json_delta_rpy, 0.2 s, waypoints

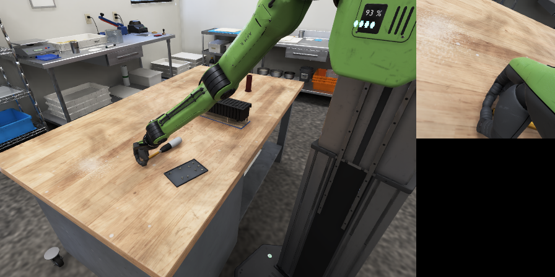R 317 -630 -2, 16 -1 -99, 2 -100 1, 0, tips 17 39 106, 19 51 108, 7 45 64, -10 42 57. Base. Camera 571 132 606, -53 -65 -54, -78 63 0

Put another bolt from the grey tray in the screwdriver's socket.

{"arm": {"position": {"x": -1.3, "y": -1.6, "z": 0.0}, "rotation": {"roll": -0.3, "pitch": 0.0, "yaw": -0.1}, "thumb": {"thumb_x": 0.2, "thumb_y": 3.9, "thumb_z": -2.0}, "index": {"index_x": 0.8, "index_y": -3.9, "index_z": -2.4}, "middle": {"middle_x": 0.0, "middle_y": 0.1, "middle_z": 0.0}, "ring": {"ring_x": 0.0, "ring_y": -1.8, "ring_z": 1.2}}}
